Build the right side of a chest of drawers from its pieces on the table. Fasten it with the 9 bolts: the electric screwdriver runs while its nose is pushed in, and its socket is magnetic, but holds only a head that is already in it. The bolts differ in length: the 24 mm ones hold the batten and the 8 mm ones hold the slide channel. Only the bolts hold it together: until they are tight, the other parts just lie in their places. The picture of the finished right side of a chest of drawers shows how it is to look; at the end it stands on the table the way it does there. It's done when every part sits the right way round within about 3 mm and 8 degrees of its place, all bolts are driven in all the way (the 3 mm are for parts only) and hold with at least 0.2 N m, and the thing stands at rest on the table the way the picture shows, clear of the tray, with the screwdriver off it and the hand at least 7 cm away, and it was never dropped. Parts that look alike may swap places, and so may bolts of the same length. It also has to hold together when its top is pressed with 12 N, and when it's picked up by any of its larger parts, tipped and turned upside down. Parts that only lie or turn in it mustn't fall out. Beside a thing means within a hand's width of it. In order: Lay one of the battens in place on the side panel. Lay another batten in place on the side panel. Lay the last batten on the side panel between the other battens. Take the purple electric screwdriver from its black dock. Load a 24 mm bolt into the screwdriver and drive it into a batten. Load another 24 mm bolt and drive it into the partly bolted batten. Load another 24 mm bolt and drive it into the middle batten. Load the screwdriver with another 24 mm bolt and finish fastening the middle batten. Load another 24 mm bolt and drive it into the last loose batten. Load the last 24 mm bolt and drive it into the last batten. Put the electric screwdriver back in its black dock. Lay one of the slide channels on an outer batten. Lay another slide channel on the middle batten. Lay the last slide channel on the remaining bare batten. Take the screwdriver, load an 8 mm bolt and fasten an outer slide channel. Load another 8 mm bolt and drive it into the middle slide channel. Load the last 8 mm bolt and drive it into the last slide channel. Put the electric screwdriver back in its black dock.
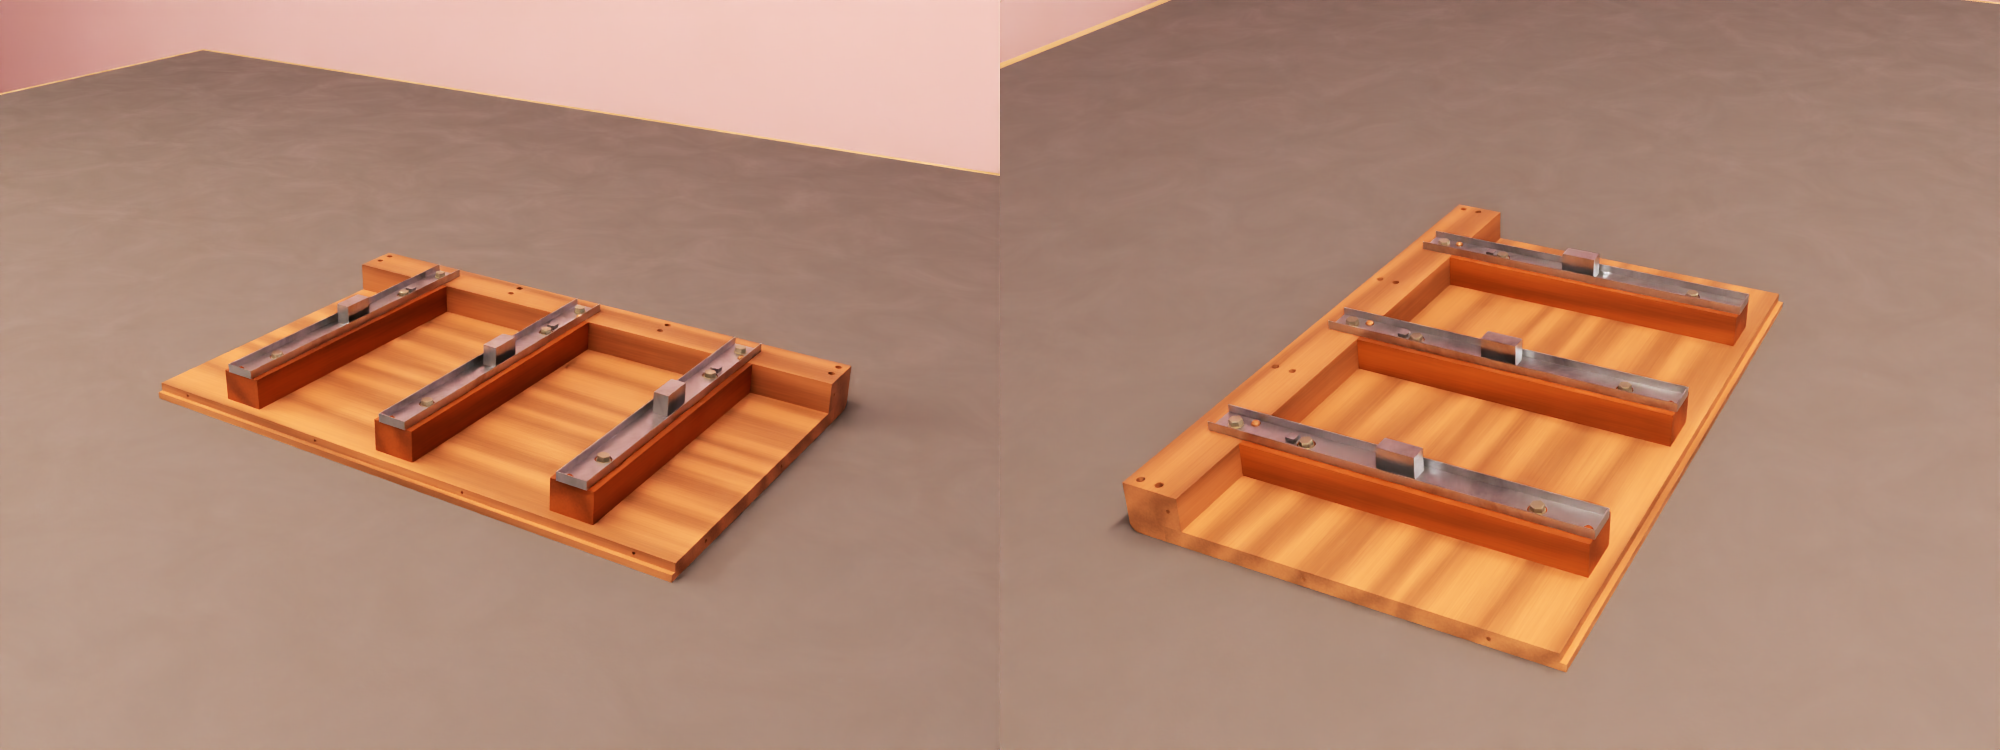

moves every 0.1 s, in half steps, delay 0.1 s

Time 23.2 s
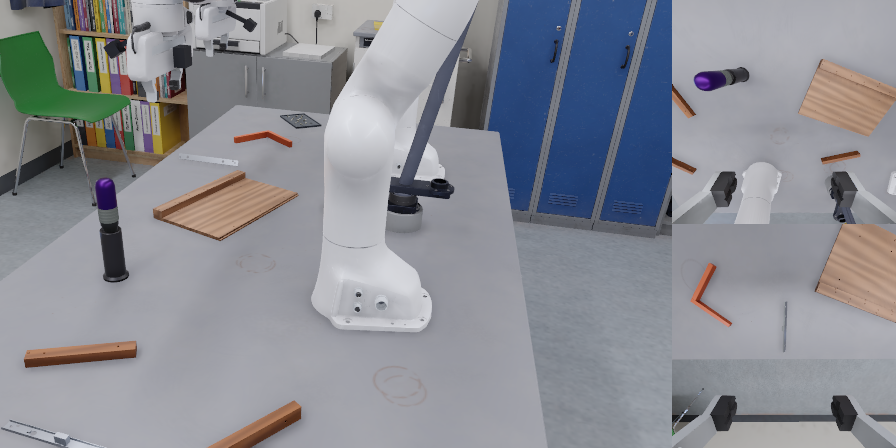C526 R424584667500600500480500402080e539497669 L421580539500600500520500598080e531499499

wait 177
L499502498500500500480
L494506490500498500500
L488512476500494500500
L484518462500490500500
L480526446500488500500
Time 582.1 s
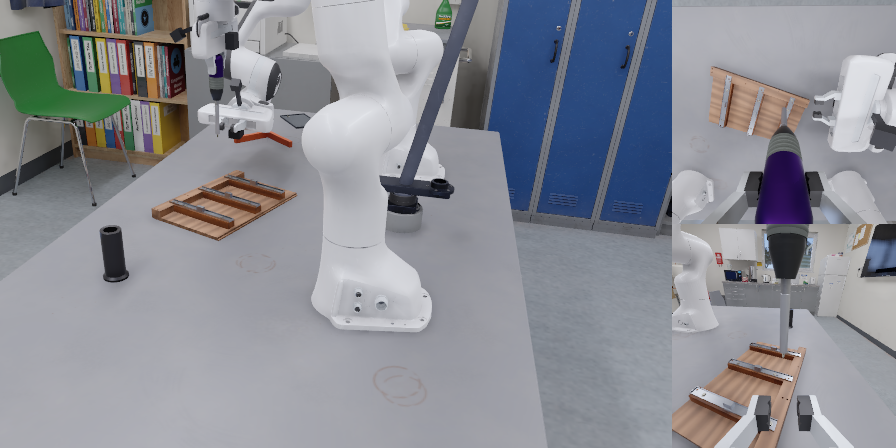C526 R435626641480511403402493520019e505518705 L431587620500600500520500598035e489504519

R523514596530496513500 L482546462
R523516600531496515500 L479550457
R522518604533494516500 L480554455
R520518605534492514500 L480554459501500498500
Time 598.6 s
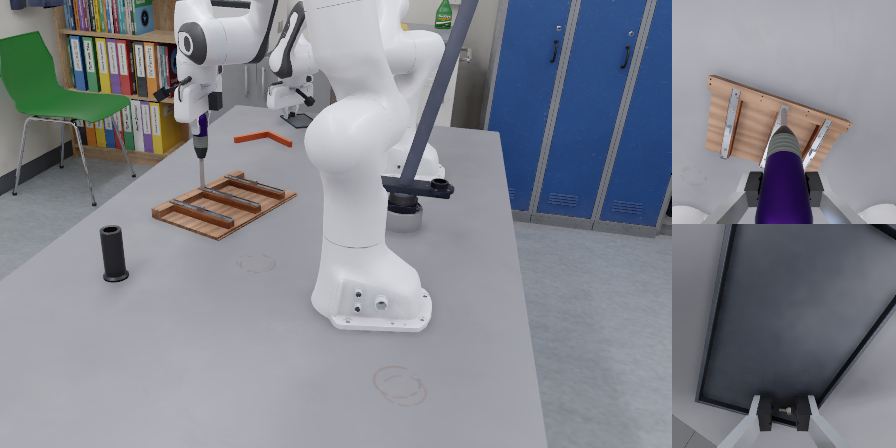C526 R467661788500600500434500424018e514527724 L424617604501600501520499598035e482507519

hold
L501512496
L501512496
hold
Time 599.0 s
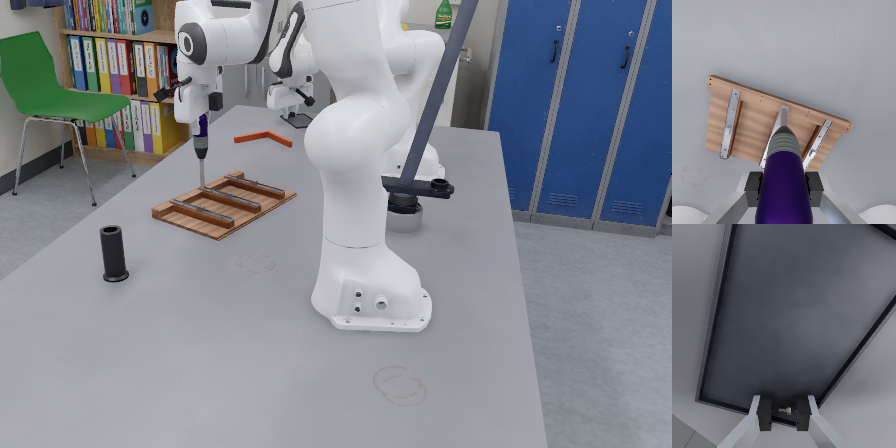C526 R467661788500600500434500424018e514527724 L424618604501600500520500598035e482507519

hold
hold
L503514497
hold
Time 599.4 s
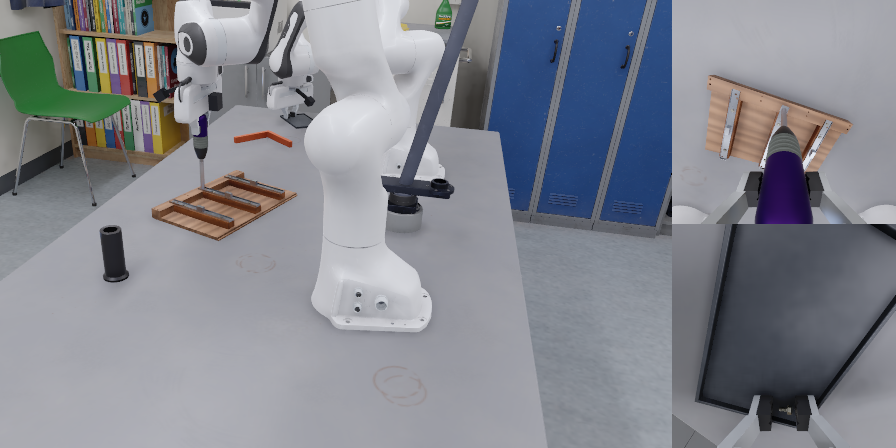C526 R467661788500600500434500424018e514527724 L424618604501600500520500598035e482507519

hold
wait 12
Le507502512
hold
hold
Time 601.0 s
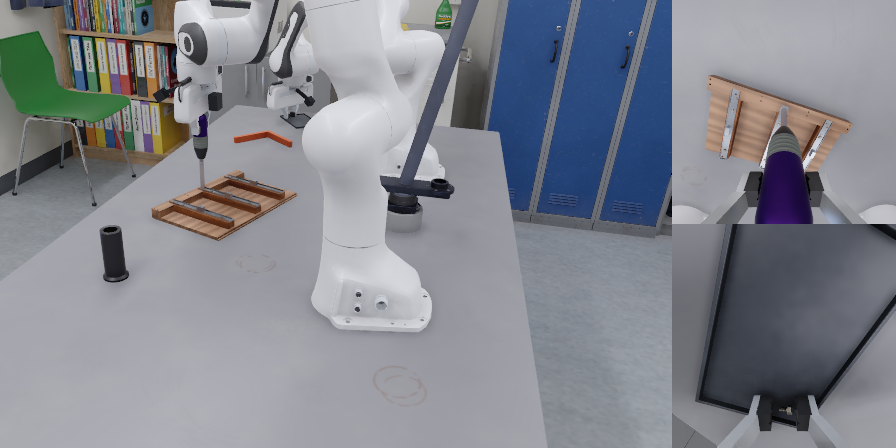C526 R467661788500600500434500424018e514527724 L424618604501600500520500598035e482507520

L502512494
R500500500500500500496
hold
hold
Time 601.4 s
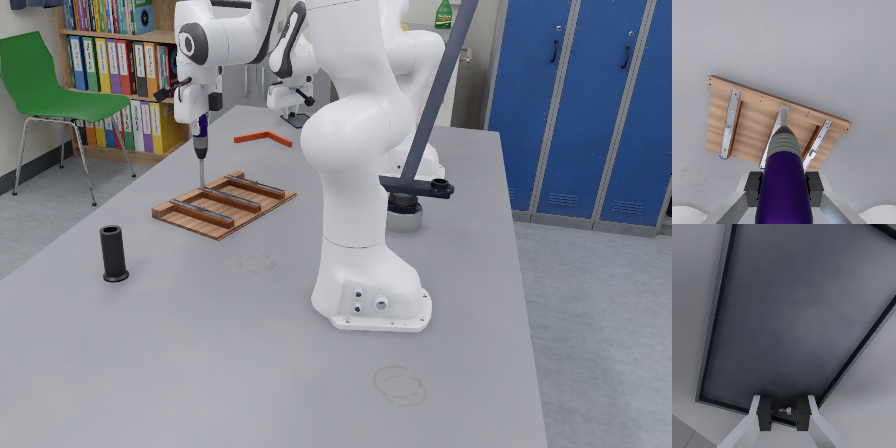C526 R467661788500600500434500424018e514527724 L424618604501600500520500598035e483507520

hold
R500500500500500500496
hold
R500500500500500500497
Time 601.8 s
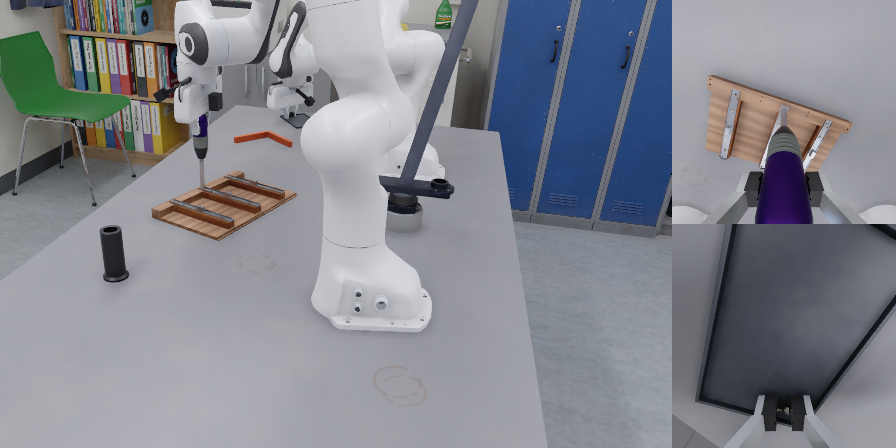C526 R467661788500600500434500424011e514527724 L424618604501600500520500598035e483507520

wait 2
R500494500
R501490496
R504486493
R508490488
R510496486
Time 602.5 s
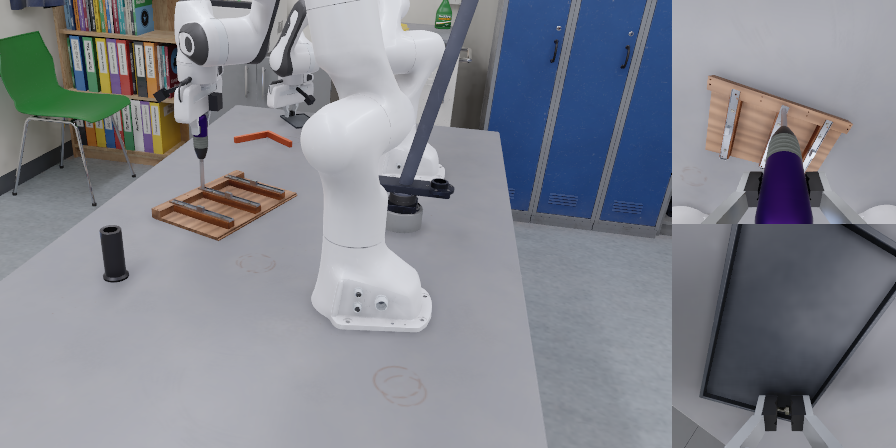C526 R467659787500600500434500424011e514525723 L424618604501600500520500598035e483507520

R510506486
R506510493
R503512497
R500510500
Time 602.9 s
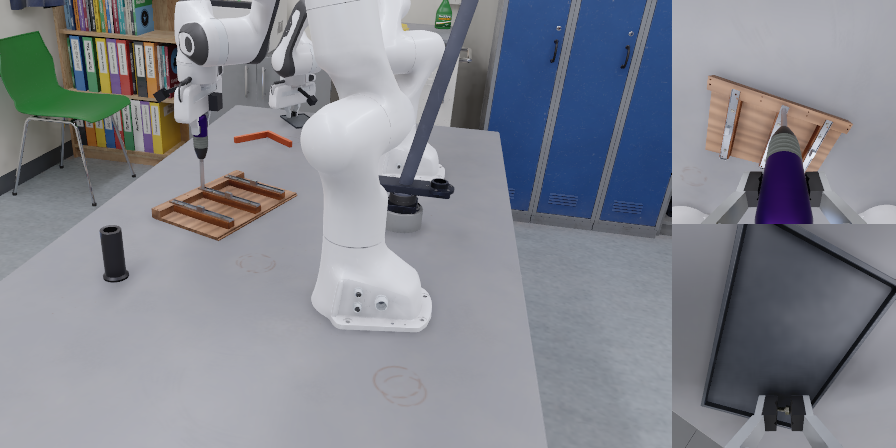C526 R469659785500600500434500424011e515524722 L424618604501600500520500598035e483507520

hold
hold
hold
hold
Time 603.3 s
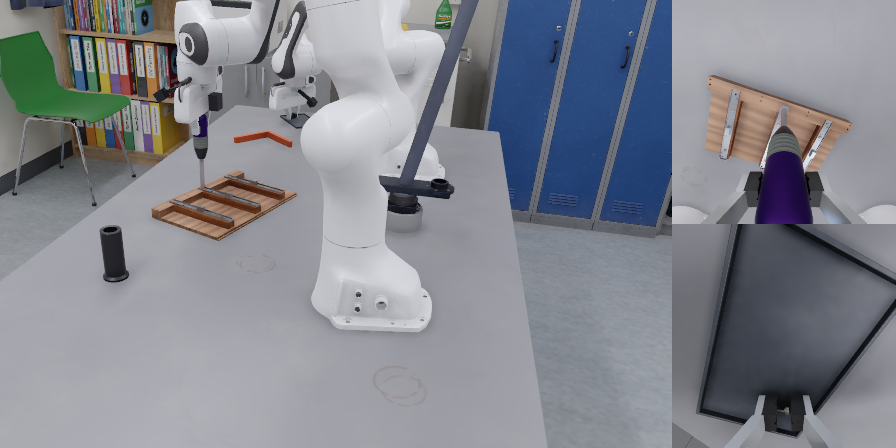C526 R469661785500600500434500424011e515525723 L424618604501600500520500598035e483507520

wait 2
R501500498500500500508
hold
R500500500
hold
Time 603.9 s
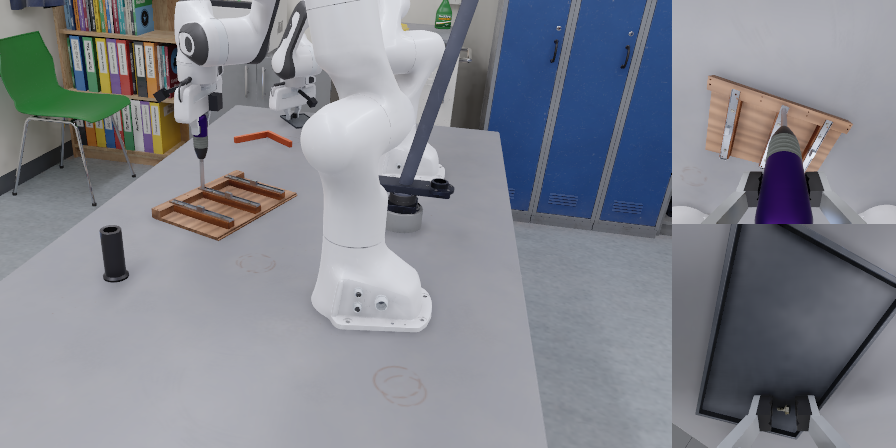C526 R469661785500600500434500424019e515525722 L424618604501600500520500598035e483507520

hold
R500496500
R500490500
R499482502500506500500
R499478502500516500491
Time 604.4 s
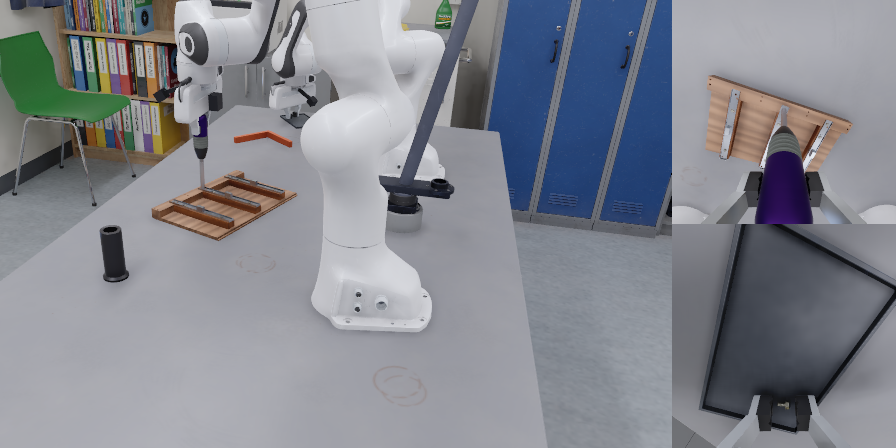C526 R469659785500600500434500425019e515524722 L424618604501600500520500598035e483507520

R499480502500528500500
R499484502500538500500
R499490504500550500500
R498492506500558500500
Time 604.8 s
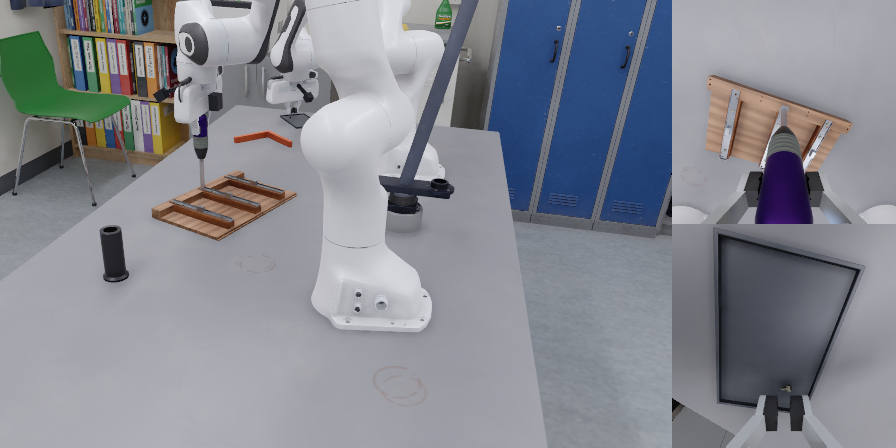C526 R469655785499600500415500447010e514522719 L424618604501600500520500598035e483507520

R501496504501560498500
R501496504501560498500
R499496504500560500500e491500493
R501496504500560500500
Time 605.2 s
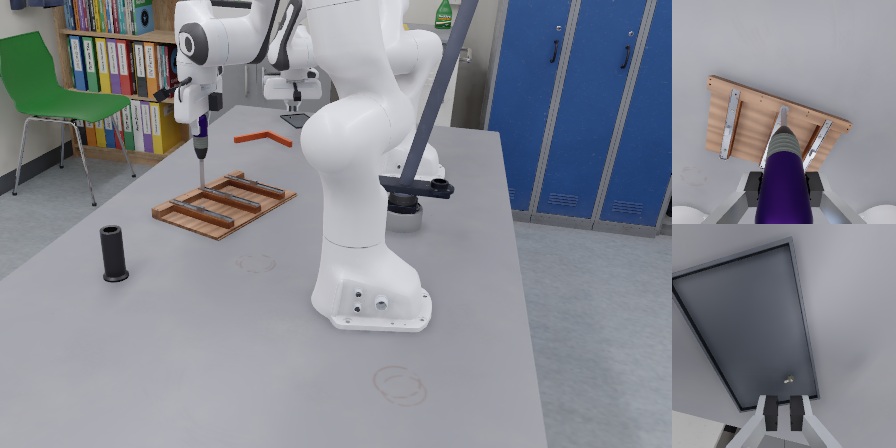C526 R469654786500600500401500484010e512522717 L424618604501600500520500598035e483507520

R500496506500560500500
R498498506500558500500
R501498504500552500500
R499498502500544500500
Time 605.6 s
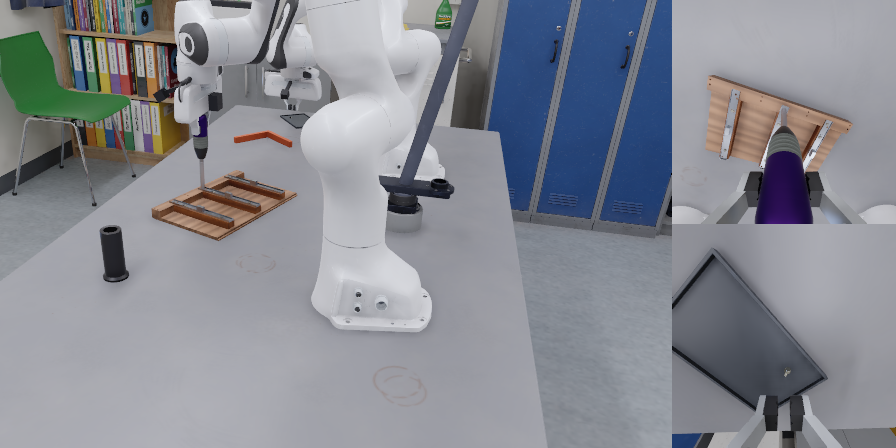C526 R469654788500600500404500529010e509522715 L424618604501600500520500598035e483507520

R499498504500532500500
R498500501500518500500
R499500502500508500500
hold
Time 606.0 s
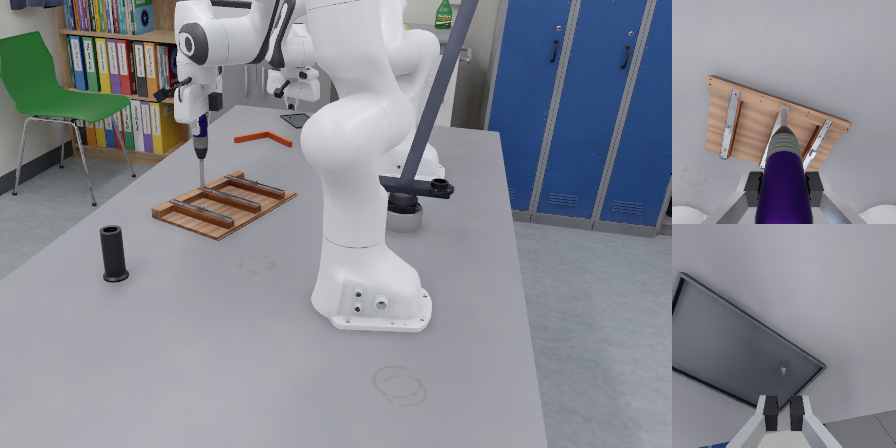C526 R469653788499600500412499548010e508522714 L424618604501600500520500598035e483507520

hold
hold
hold
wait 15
R502506501
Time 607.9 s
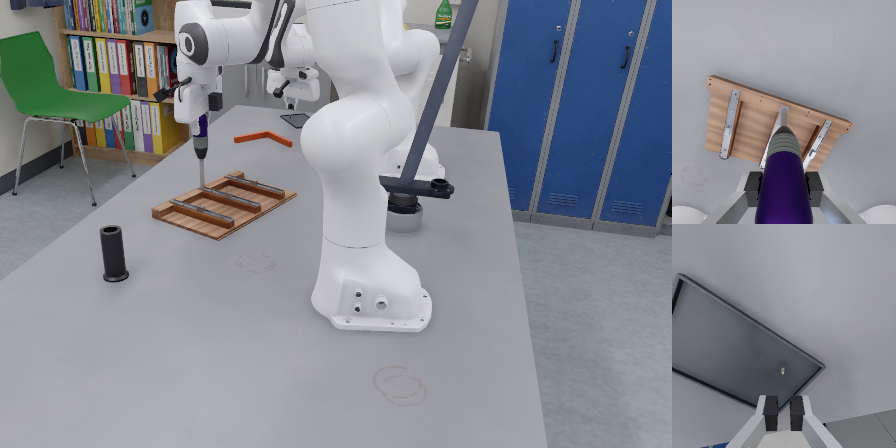C526 R469653788499600500412499548010e507522714 L424618604501600500520500598035e483507520

R502512501
R502518501501502498500
R500518500
R500520500
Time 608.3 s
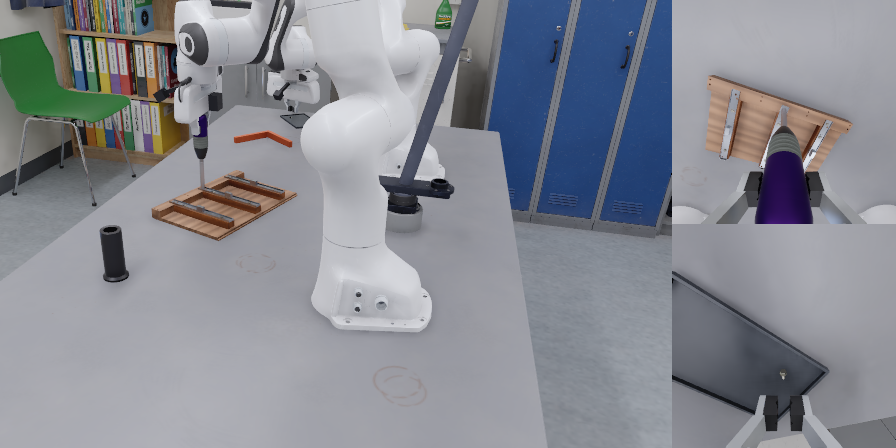C526 R469656788500600500413500549010e507524715 L424618604501600500520499598035e483507520

R498520499
R499518498
R501514498
R500508500
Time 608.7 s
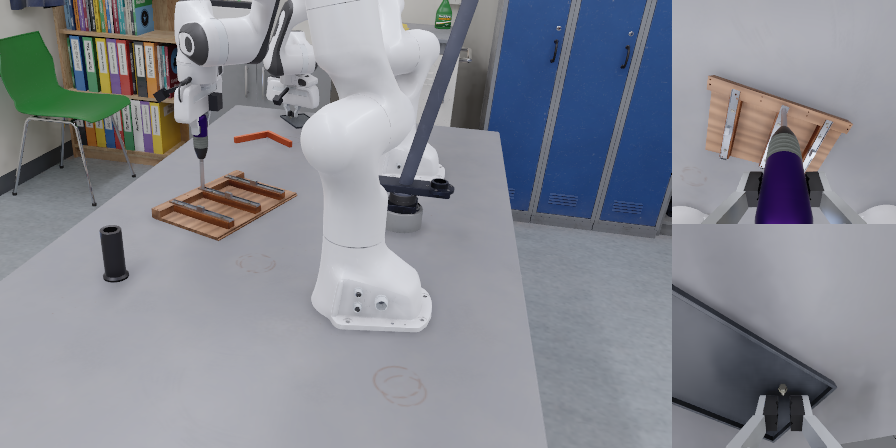C526 R469660788500600500413500549010e505526716 L424618604501600500520500598035e483507520

R500506500
hold
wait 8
R501500502
hold
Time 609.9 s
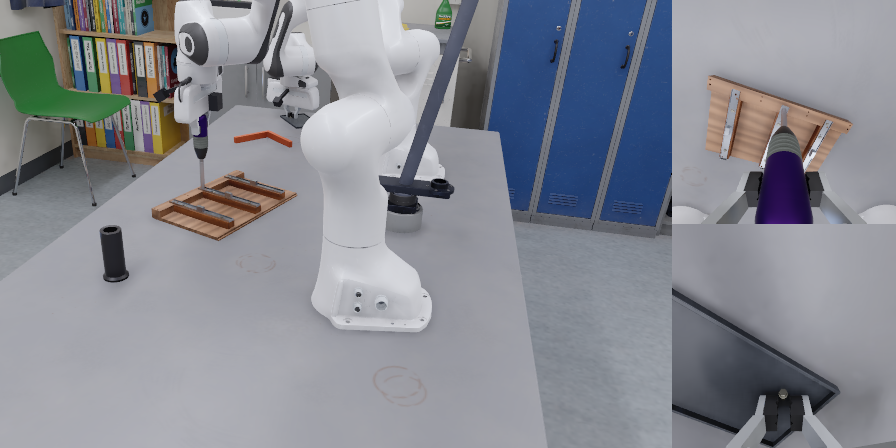C526 R469661788500600501413500549010e505527717 L424618604501600500520500598035e483507520

R501500502
hold
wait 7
R500500500499500502496
hold
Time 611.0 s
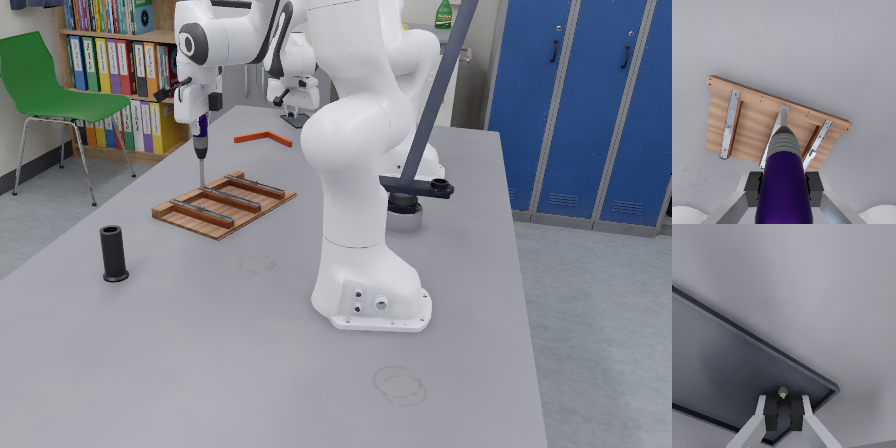C526 R469661788500600500413500549010e505527717 L424618604501600500520500598035e483507520

R502500501500502500497
hold
R500498500 L501510496
R500492500498500499497 L500504500498500499500
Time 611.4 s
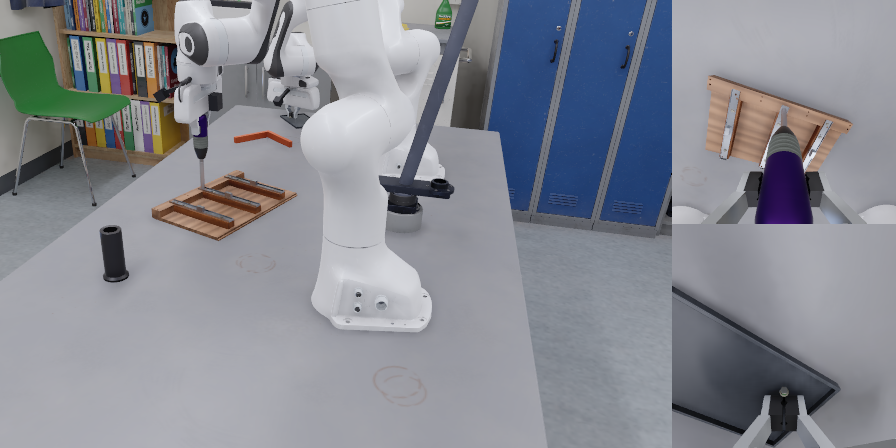C526 R469661788500600500413500549002e505527717 L424618604501600500520500598035e483507520

R498484499 L497500503499500498500
R499472498 L485500508494500490500
R496464491498498501500 L475504514490500483500
R494460476494498500500 L471506515491500481500
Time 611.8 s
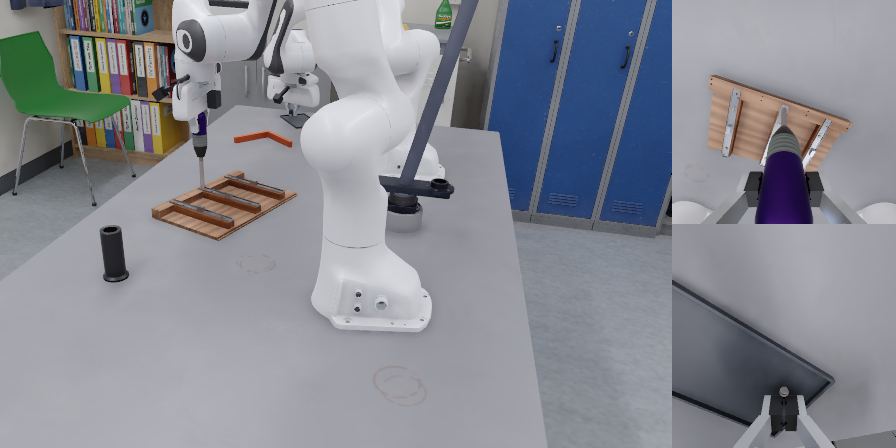C526 R469656788500600500413500549002e507523715 L422617606506600496520502598035e479509523

R489462457489498501500 L473508513490500483500
R486464440484496504500 L473508513490500483500
R484470425478494504500 L473510515488500482500
R480478411474494505500 L472510517488500482500
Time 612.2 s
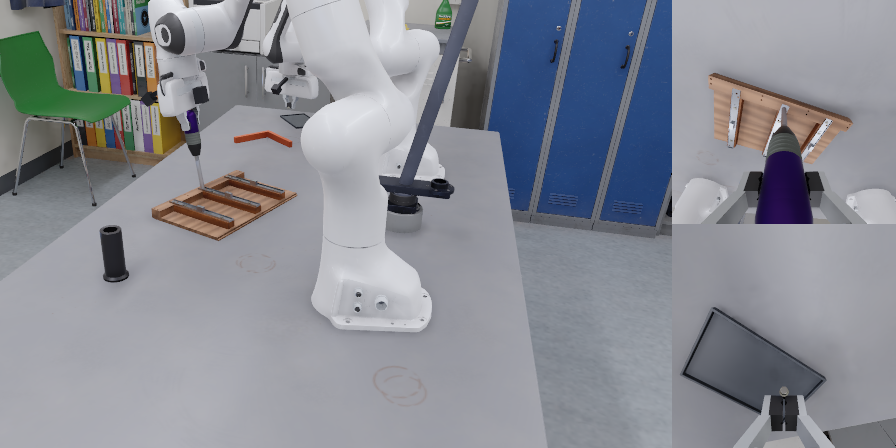C526 R467649780498600493412502548002e510518711 L417617608519598489521507598035e472515527

R474484401471494506500 L475508516490500485500
R476486395471494506500 L485498508496500493500
R478484394471494506500 L495486505
R477486392471494508500 L501474504
